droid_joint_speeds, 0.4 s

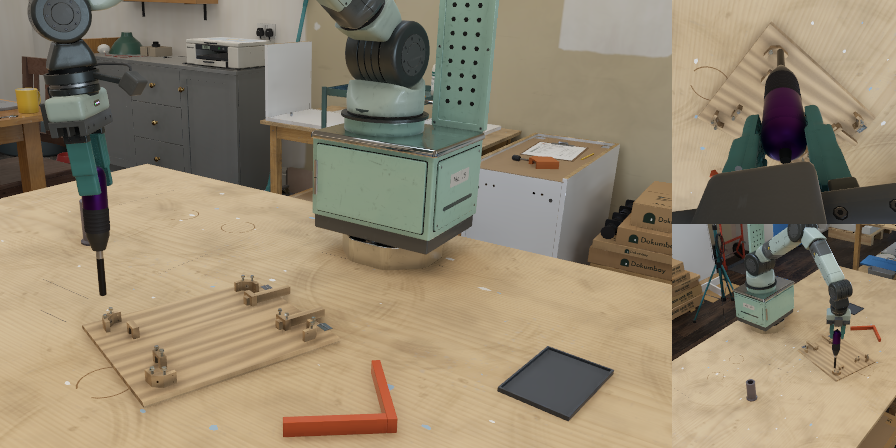R joints 7 47 -17 80 18 61 29, 535 -175 227, -7 9 -99, -84 -54 1, 34. Camera 1094 614 485, -78 -53 -33, -57 82 2

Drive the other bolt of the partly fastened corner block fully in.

[0.00, 0.00, 0.00, 0.00, 0.00, 0.00, 0.00, 1.00]
